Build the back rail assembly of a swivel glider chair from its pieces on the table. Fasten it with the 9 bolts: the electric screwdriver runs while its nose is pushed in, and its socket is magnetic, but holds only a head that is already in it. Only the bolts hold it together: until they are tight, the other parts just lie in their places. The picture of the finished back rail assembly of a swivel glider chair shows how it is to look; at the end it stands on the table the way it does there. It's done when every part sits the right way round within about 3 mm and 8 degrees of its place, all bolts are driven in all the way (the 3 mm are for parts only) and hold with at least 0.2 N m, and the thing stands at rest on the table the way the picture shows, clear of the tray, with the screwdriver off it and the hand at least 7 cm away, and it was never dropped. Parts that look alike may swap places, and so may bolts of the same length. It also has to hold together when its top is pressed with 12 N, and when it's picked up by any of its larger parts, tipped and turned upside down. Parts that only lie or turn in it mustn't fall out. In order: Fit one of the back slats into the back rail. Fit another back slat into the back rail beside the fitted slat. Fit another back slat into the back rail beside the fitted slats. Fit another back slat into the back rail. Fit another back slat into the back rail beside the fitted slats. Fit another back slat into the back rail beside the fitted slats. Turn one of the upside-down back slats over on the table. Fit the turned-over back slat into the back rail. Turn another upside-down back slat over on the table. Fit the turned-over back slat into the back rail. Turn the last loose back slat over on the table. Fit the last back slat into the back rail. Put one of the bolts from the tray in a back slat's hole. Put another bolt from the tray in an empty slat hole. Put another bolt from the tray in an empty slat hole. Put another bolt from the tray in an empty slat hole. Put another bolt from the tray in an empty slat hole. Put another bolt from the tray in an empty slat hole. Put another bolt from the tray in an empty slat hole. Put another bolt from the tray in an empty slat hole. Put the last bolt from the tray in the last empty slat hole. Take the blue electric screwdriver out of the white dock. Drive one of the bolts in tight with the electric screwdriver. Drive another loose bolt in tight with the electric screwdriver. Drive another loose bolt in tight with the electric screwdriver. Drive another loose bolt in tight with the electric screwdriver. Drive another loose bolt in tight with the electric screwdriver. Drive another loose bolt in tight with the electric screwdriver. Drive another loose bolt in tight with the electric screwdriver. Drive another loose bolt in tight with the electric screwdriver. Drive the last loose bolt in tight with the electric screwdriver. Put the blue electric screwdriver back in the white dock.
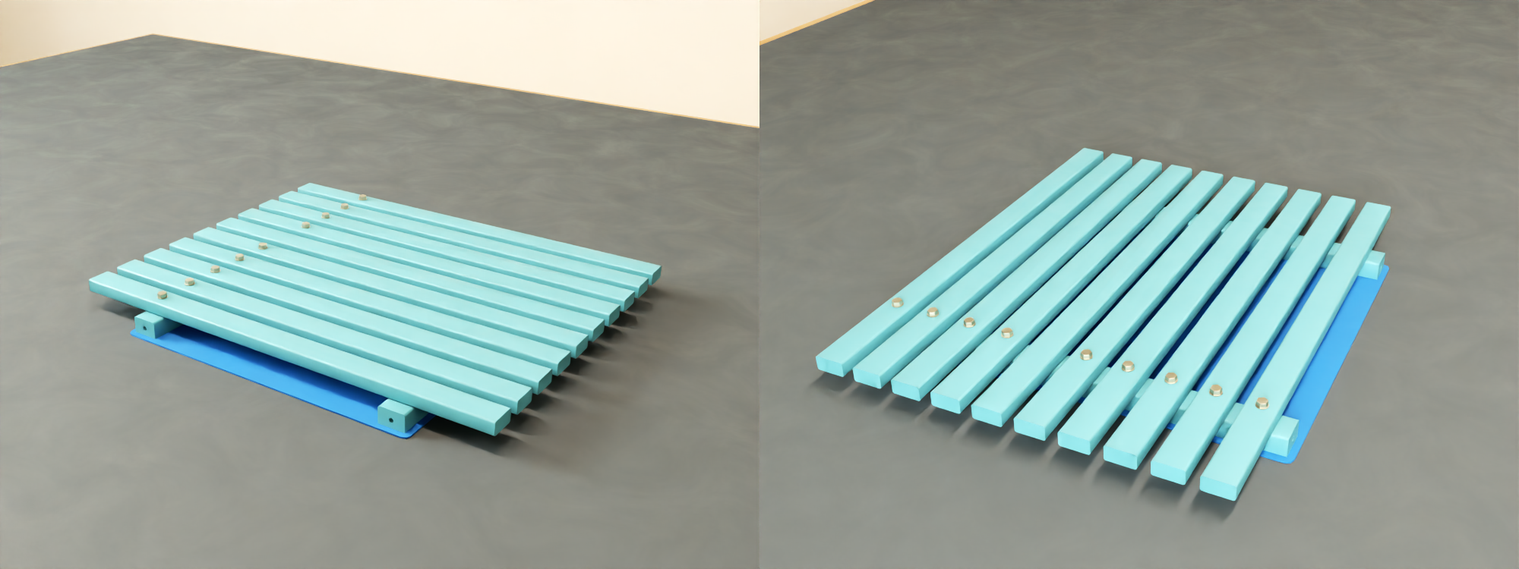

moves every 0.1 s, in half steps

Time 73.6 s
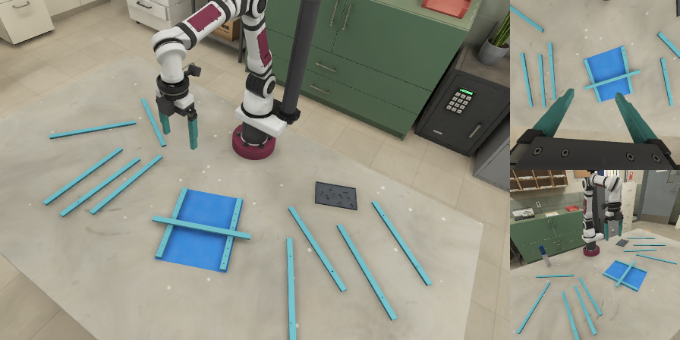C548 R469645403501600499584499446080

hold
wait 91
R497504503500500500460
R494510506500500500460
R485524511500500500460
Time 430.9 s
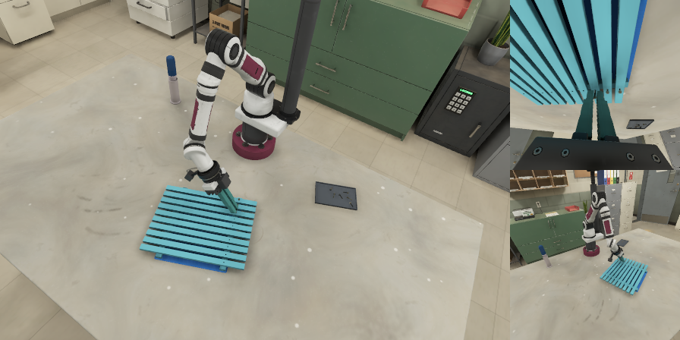C548 R507713398549585480538500592006

hold
hold
R501502502
hold
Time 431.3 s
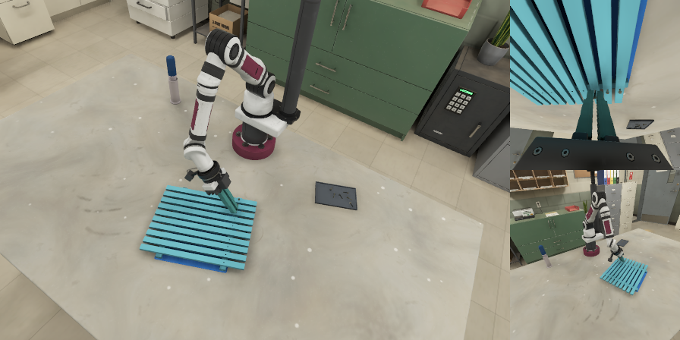C548 R507713398549585480538500592006

R499502498
hold
R500500500
R501502502
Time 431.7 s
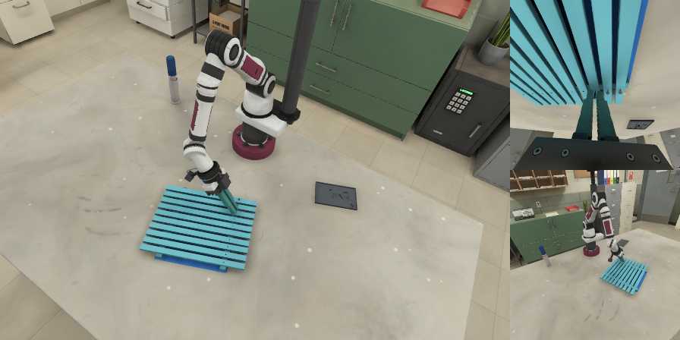C548 R507713398549585480538500592006

hold
R500504500
R500504500
R500504500
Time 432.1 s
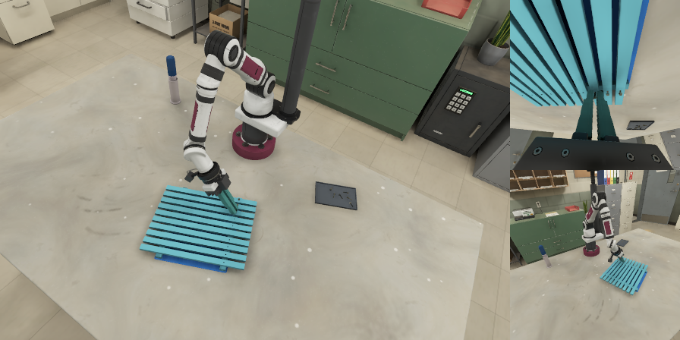C548 R507714398549585480538500592006

hold
hold
hold
hold
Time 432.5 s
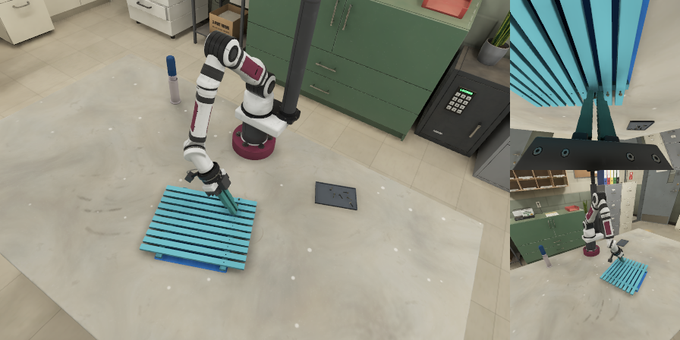C548 R507714398549585480538500592006

hold
hold
hold
hold
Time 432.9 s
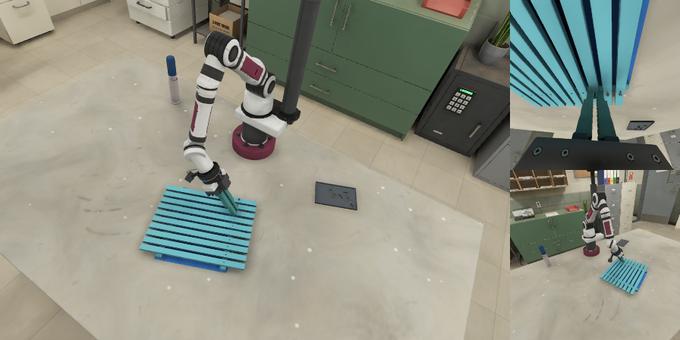C548 R507714398549585480538500592006

hold
hold
hold
hold
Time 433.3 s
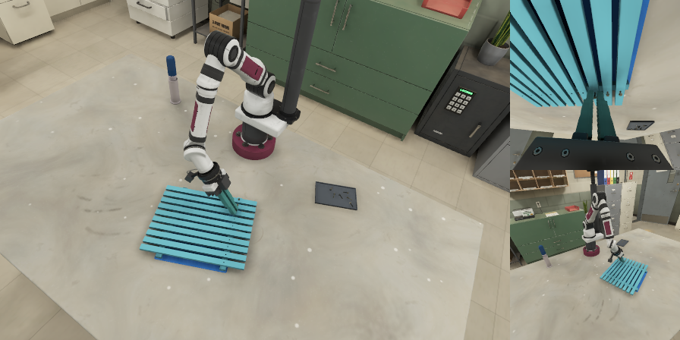C548 R507714398549585480538500592006

hold
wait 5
R500500500500500500515
R500500500500500500507
hold
